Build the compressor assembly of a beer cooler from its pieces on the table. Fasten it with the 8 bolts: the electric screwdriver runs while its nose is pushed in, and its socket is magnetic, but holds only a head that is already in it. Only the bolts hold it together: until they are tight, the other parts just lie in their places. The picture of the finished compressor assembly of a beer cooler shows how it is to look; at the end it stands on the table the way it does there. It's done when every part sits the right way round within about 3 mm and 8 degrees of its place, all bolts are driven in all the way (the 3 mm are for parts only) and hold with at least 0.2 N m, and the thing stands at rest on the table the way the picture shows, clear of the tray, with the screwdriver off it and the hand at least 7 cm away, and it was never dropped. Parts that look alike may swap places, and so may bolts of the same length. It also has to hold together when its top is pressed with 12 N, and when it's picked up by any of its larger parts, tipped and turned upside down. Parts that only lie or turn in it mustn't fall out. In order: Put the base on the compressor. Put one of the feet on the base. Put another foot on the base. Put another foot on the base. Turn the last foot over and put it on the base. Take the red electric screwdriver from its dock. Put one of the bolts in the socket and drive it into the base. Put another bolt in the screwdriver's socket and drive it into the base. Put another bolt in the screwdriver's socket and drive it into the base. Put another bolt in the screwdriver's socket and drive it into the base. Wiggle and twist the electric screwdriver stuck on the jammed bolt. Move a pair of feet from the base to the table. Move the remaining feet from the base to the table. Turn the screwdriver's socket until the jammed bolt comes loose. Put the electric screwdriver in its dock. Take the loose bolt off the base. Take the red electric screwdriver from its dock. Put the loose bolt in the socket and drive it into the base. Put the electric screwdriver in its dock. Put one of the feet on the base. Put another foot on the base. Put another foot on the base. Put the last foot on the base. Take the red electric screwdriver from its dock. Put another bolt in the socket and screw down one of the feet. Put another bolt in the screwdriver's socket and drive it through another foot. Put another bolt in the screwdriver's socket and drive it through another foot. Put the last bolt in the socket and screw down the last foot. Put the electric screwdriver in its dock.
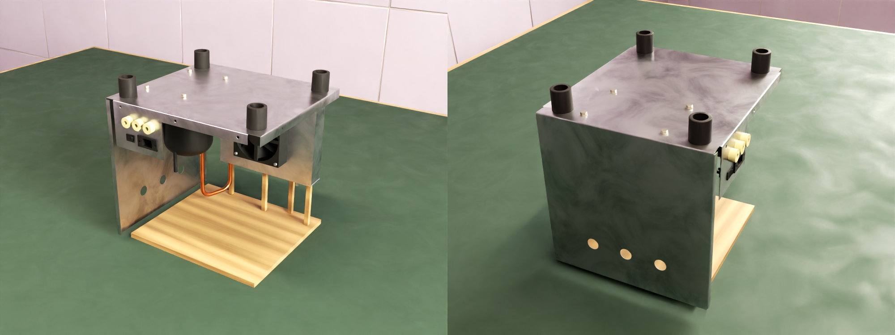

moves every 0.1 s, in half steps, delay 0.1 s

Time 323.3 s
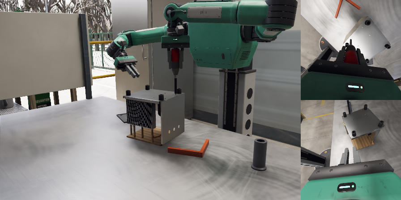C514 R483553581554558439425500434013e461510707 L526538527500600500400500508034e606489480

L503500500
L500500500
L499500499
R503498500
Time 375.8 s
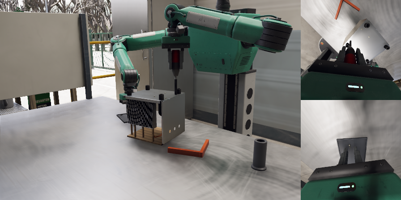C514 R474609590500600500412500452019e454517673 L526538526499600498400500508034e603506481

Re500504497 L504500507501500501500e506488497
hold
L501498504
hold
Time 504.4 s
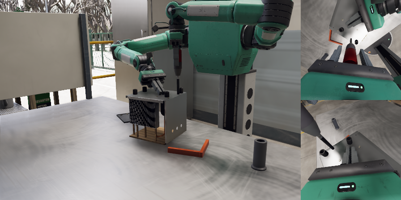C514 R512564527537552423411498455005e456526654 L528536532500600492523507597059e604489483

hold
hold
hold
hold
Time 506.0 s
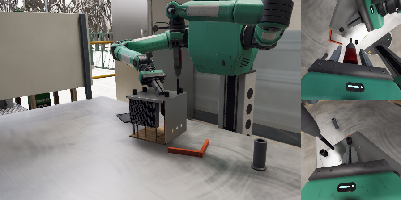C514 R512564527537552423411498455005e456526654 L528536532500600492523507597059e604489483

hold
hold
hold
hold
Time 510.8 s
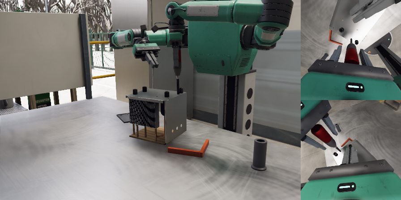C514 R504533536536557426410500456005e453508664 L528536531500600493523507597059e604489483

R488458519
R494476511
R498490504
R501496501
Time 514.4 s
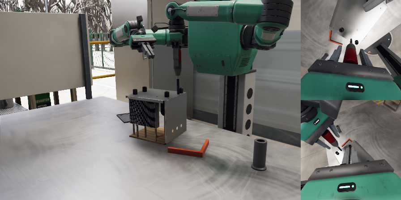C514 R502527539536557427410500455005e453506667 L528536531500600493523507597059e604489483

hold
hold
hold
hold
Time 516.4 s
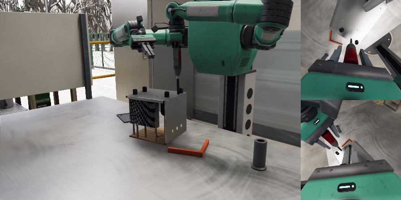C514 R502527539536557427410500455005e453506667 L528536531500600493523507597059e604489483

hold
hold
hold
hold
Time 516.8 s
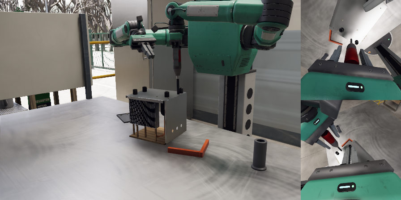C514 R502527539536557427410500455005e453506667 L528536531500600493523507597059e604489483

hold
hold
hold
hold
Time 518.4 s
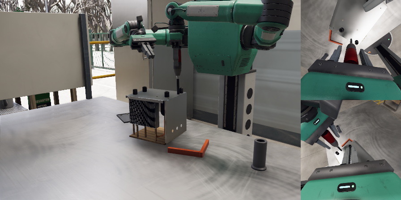C514 R502527539536557427410500455005e453506667 L528536531500600493524507597050e604489483

L501500501501500499500
hold
L501500501500500500518
hold
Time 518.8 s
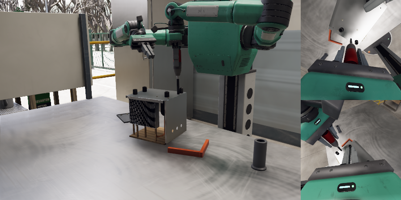C514 R502527539536557427410500455005e453506667 L528536531501600493524506597055e604489483

hold
hold
hold
hold
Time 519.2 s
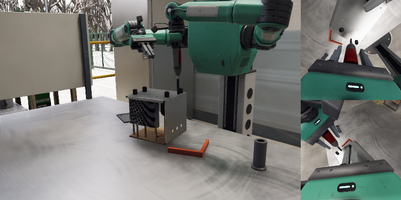C514 R502527539536557427410500455005e453506667 L528536531501600493524507597059e604489483

hold
hold
hold
hold
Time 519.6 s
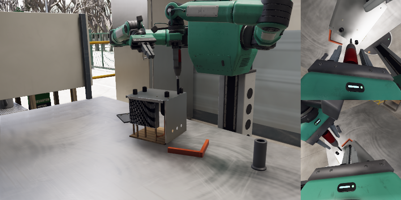C514 R502527539536557427410500455005e453506667 L528536531501600493524507597059e604489483

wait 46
L504500502
L504504502
L504510502501500499500
L503514500
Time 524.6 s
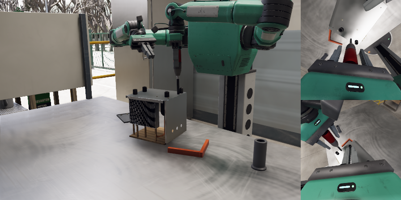C514 R502527539536557427410500455005e453506667 L528537532501600493524506597059e604490482

L503512500500500497500
L503508500
L504504502
hold
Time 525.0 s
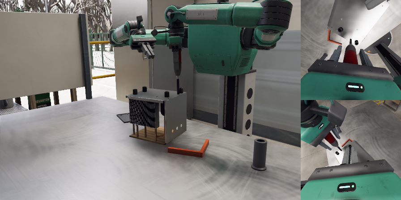C514 R502527539536557427410500455005e453506667 L528540531502600494524506597059e603491482

hold
hold
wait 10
L500498500501500501500
L500498500501500501460
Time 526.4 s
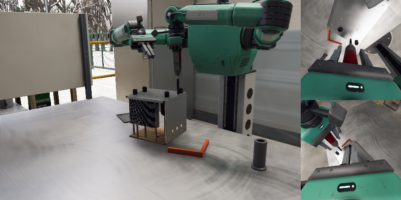C514 R502527539536557427410500455005e453506667 L528540531502600494524505597059e604491482

L501498499500500500460
L503498500500500500460
L501498501500500500465
hold
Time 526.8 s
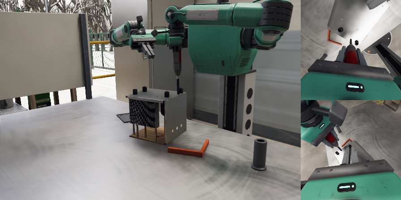C514 R502527539536557427410500455005e453506667 L528540531502600494524505597034e604491482

hold
hold
hold
hold
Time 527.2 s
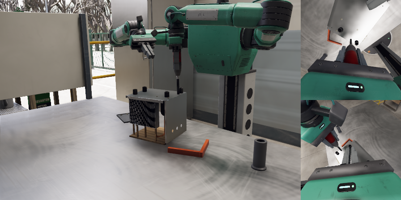C514 R502527539536557427410500455005e453506667 L528540531502600494524505597034e604491482

hold
hold
hold
L503498500500496500500
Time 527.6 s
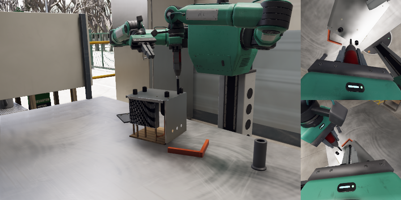C514 R502527539536557427410500455005e453506667 L528540531502600494524505597034e604491482

L501500501500488500500
L501498501500482500500
L501498501500482500500
L500498500501482501500
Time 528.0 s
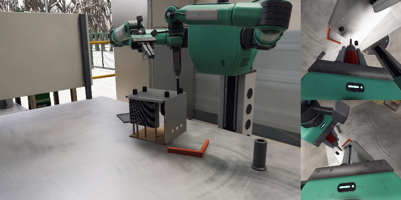C514 R502527539536557427410500455005e453506667 L528540531503600494513505599034e603491482

L501500499501480501500
L500500500501480501500
L501500501500482500500
L501500501499488501500
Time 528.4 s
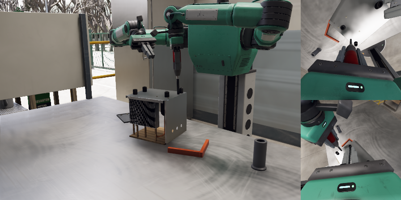C514 R502527539536557427410500455005e453506667 L528540531504600495499505600034e603491483

L501500501500494500500
hold
hold
hold
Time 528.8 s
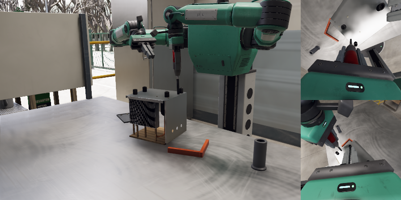C514 R502527539536557427410500455005e453506667 L528540531504600495496505600034e603491483

hold
hold
hold
hold
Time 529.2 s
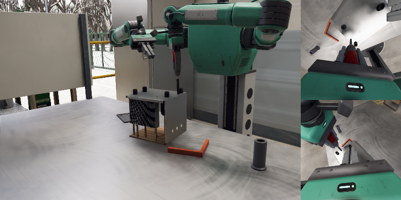C514 R502527539536557427410500455005e453506667 L528540531504600495496506600034e603490483

hold
L501500501501500501500
hold
L500500500501492501500
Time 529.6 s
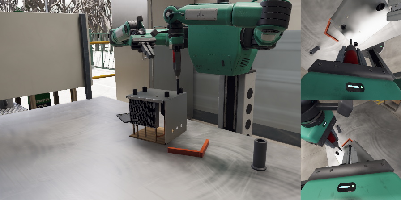C514 R502527539536557427410500455005e453506667 L528540531504600494496506600034e603491483

L500498500501486501500e501494501
L500498500500482500500
L500498500499482501500
L501500501499482501500
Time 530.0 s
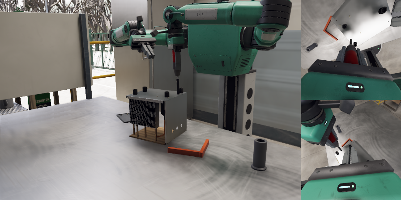C514 R502527539536557427410500455005e453507667 L528540531505600495484505599033e603489483

L503500500500480503500
L501500499501480501500
L501500499501482501500
L501498501500488500500
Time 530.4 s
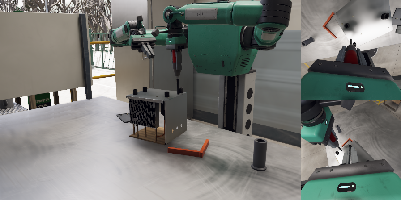C514 R502526539536557427410500455005e453507667 L528540531505600496470505595034e603489483

L501498501
hold
hold
hold
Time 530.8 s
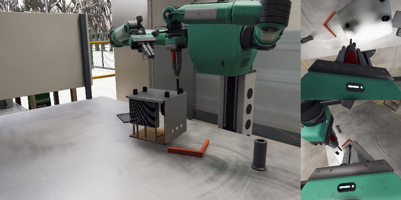C514 R502527539536557427410500455005e453507667 L528540531505600496468506595034e603489483

hold
hold
hold
hold
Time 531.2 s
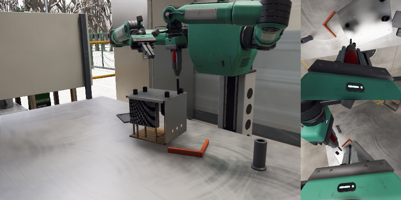C514 R502527539536557427410500455005e453507667 L528539531505600496469506595034e603489483

hold
hold
hold
hold
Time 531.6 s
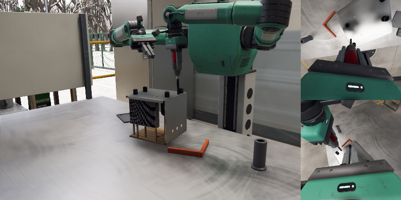C514 R502527539536557427410500455005e453507667 L528539531505600496469506595034e603489483

hold
hold
hold
hold
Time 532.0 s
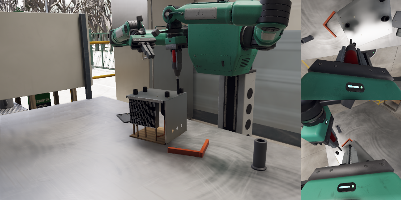C514 R502527539536557427410500455005e453507667 L528539531505600496469506595034e603489483

hold
hold
hold
hold
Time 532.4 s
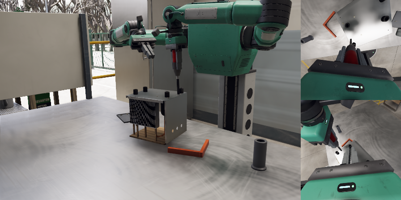C514 R502527539536557427410500455005e453507667 L528539531505600495469506595034e603489483

hold
hold
hold
hold
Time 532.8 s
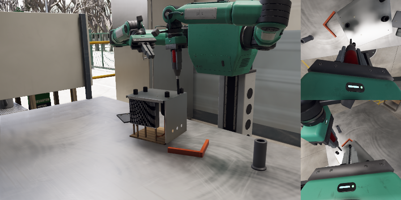C514 R502527539536557427410500455005e453507667 L528539531505600495469506595034e603489483

hold
hold
hold
hold
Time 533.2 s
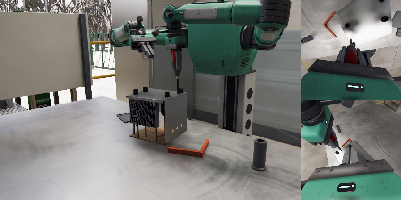C514 R502527539536557427410500455005e453507667 L528539531505600496468505595034e603489483

hold
hold
hold
hold
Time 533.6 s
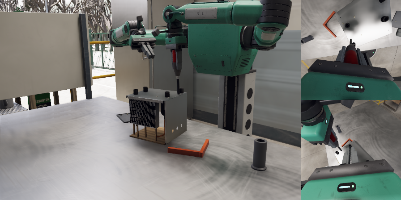C514 R502527539536557427410500455005e453507667 L528539531505600495469506595034e603489483

hold
hold
hold
hold
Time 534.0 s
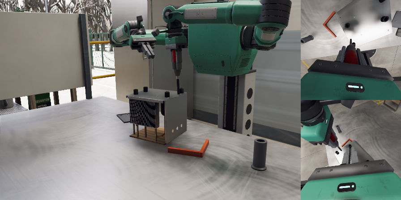C514 R502527539536557427410500455005e453507667 L528539531505600495469506595034e603489483

hold
hold
hold
hold
